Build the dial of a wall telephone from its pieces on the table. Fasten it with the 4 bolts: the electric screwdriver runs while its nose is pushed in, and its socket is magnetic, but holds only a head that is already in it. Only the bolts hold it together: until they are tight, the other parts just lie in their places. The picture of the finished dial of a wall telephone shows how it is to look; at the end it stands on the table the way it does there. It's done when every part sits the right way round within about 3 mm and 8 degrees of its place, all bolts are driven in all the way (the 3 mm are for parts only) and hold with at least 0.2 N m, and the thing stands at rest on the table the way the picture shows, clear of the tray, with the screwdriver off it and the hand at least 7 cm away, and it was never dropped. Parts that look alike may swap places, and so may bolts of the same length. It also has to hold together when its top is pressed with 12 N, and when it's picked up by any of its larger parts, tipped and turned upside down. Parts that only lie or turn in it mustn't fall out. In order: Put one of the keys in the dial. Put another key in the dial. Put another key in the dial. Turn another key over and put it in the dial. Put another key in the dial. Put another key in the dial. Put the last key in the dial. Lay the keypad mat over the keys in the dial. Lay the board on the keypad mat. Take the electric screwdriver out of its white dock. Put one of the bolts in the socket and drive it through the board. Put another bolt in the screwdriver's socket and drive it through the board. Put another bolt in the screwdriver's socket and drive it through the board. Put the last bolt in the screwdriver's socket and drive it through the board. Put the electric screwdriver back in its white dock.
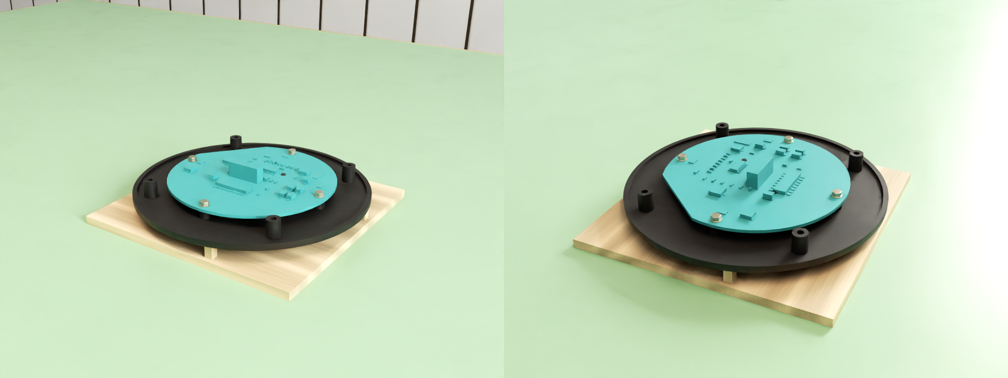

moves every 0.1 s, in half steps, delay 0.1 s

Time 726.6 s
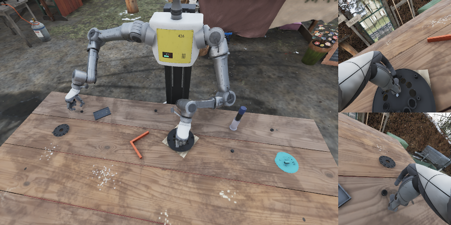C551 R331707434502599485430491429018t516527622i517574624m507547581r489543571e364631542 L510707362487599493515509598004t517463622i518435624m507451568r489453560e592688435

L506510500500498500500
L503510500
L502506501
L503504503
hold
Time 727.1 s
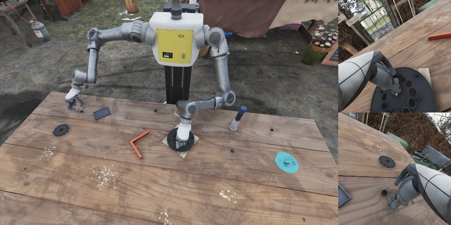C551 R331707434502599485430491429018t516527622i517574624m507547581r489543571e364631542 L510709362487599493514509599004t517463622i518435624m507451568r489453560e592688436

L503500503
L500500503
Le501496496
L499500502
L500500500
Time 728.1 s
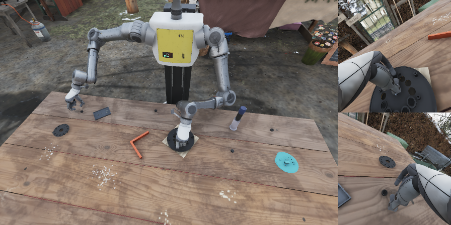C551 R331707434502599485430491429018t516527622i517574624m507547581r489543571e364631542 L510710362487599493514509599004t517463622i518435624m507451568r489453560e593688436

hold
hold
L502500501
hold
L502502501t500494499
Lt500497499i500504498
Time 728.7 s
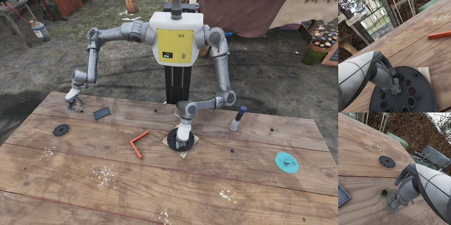C551 R331707434502599485430491429018t516527622i517574624m507547581r489543571e364631542 L510710362487599493514509599004t517463622i518435624m507451568r489453560e593688437

Lt500500499i500499500
Lt500501500
Li500499500
Lt500502500i500499500
Lt500503500i500498500m500501502r500501502
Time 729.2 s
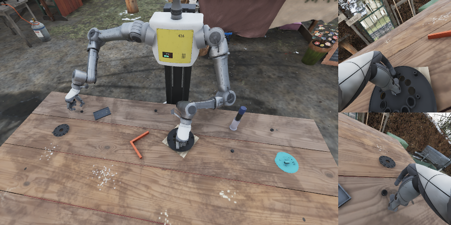C551 R331707434502599485430491429018t516527622i517574624m507547581r489543571e364631542 L510711362487599493514509599005t517463622i518434624m507451568r489453560e593688437

Lt499504500i499497500m500501506r500502505
Lr500501506
Li500498500m500500507r500501506
Lm500500506r500501505
Lm500501505r501502504
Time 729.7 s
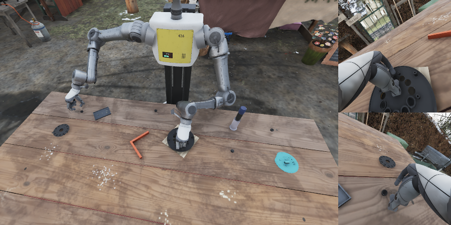C551 R331707434502599485430491429018t516527622i517574624m507547581r489543571e364631542 L510711362487599493514509599010t517468622i518431624m507452573r489455566e593688437

Lm500501503
Lr500500502
Lr500500501
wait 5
L502492501
L503482503
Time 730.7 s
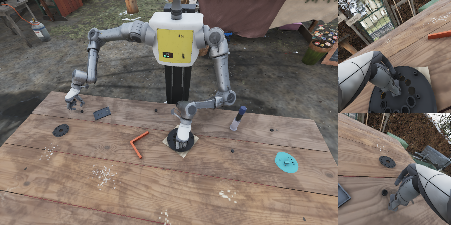C551 R331707434502599485430491429018t516527622i517574624m507547581r489543571e364631542 L510711362487599493514509599010t517468622i518430624m507453580r489457571e593688437

L506472502t499503500i499497500
L511468499t499505500i499495500
L518472497
L521478497
L520484496
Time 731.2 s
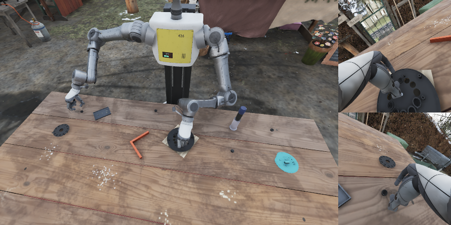C551 R331707434502599485430491429018t516527622i517574624m507547581r489543571e364631542 L512705362487599493514509599016t516472622i517426624m507453580r489457571e594687435

hold
L504496501
hold
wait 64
R503488503500502500500e497490497
R503480503500506500500
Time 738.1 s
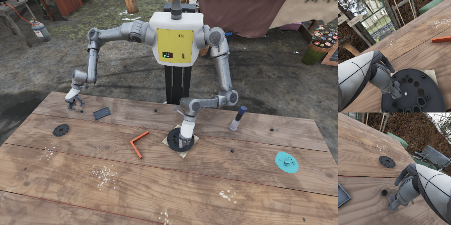C551 R331707434502599485430491429018t516527622i517574624m507547581r489543571e364631542 L515703361487599493514509599017t516473622i517425624m507453580r489457571e595686435

R505482504500514500500
R506490502500522500500
R506498502499526502500
R506504502499526502500
R506508502500520500500
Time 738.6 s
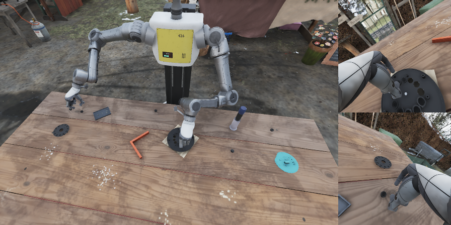C551 R332704435500599485421491440018t516527622i517574624m507547581r489543571e365634543 L515703361487599493514509599017t516473622i517425624m507453580r489457571e595686435

R506510502500512500500
R505508504500506500500e500508494
R503502503
hold
hold
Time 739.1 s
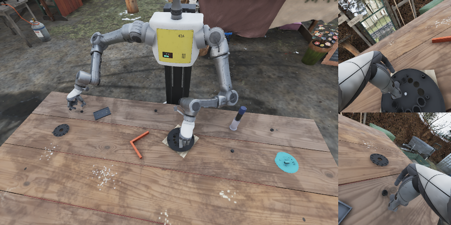C551 R332707435498599484415491449018t516527622i517574624m507547581r489543571e366639542 L515703361487599493514509599017t516473622i517425624m507453580r489457571e595686435

hold
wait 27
R503500500
R511506494
R515514489
R516522485
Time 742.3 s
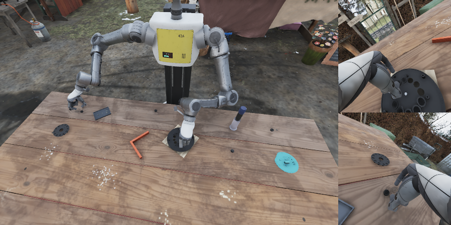C551 R334708434499599485415491448018t516527622i517574624m507547581r489543571e367640541 L515703361487599493514509599017t516473622i517425624m507453580r489457571e595686435

R515526486
R511524494500502500500
R506518500
R502510501
R502504501
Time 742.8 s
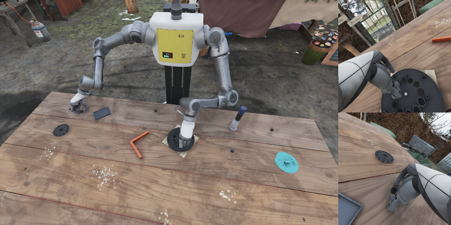C551 R336714432499599485414491449018t516527622i517574624m507547581r489543571e368647539 L515703361487599493514509599017t516473622i517425624m507453580r489457571e595686435

hold
hold
hold
hold
hold
hold
Rt500499500
hold
hold
hold
hold
Rt500499501
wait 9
R502498501
R503494500
hold
hold
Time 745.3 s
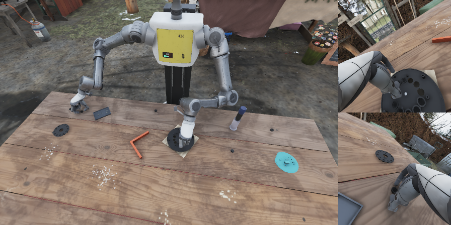C551 R336714432499599485414491449018t516526622i517574624m507547581r489543571e369647539 L515703361487599493514509599017t516473622i517425624m507453580r489457571e595686435

R502496501
Rt500501500
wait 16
Rt501504500i501496500
Rt501506500i501494500
hold
Rt501506500i500494500
Rt501506500i500495500
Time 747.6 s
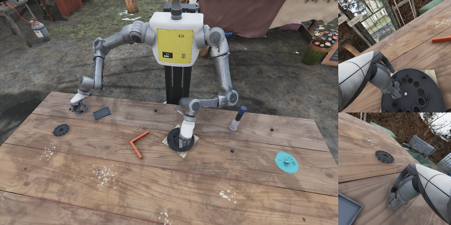C551 R336714431499599485414491449011t516531623i518570624m507547581r489543571e369647539 L515703361487599493514509599017t516473622i517425624m507453580r489457571e595686435

Rt501506500i501494500
Rt500502499i500498499
Rt500504498i501496497m500500498r500500499
Rt501505498i501495497m500500497r500500497
Ri501495498m500500496
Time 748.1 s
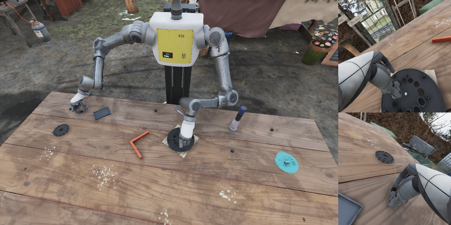C551 R336714431498599485414491449005t517535623i518566624m507547580r489543571e369647539 L515703361487599493514509599017t516473622i517425624m507453580r489457571e595686435

R502498501t500506498m500500496r500500497
Ri501494498m500500497r500500497
Rt500507498i501493497m500500497r500500497
Rt500506499m500500497r500500497
Rt500506499m500500497r500501497
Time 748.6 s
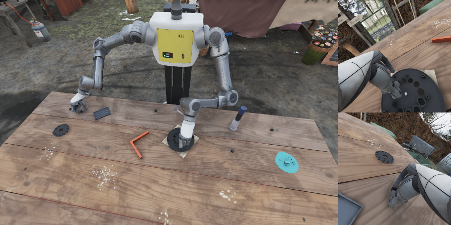C551 R336714431498599485414491449003t518537622i519566624m507547574r489543566e368647539 L515703361487599493514509599017t516473622i517425624m507453580r489457571e595686435

Rt500506499m500500497r500501497
Rt500506498m500500497
Rt500506498m500501497r500501498
Rt500506498
Rt500506498m500501498r500501499
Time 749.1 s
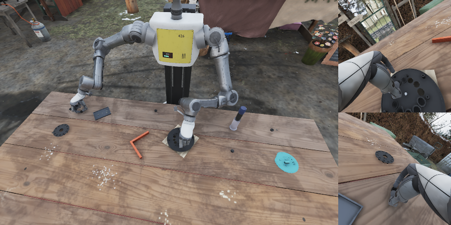C551 R336714431498599485414491449003t518537622i519566624m507547570r489544562e368647539 L515703361487599493514509599017t516473622i517425624m507453580r489457571e595686435

Rt500505499m500501499r500502499
Rt500505499
Rt500506499
Rt500506498
Rt500506498
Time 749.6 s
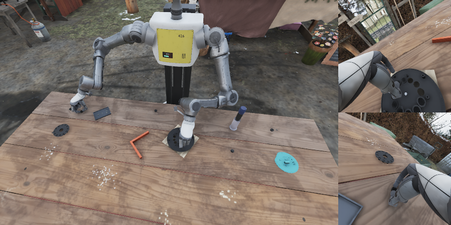C551 R336714431498599485414491449004t517537622i519566624m507548568r489547560e368647539 L515703361487599493514509599017t516473622i517425624m507453580r489457571e595686435

Rt500506498
Rt500506499
Rt500506499
Rt500506499
Rt500506498
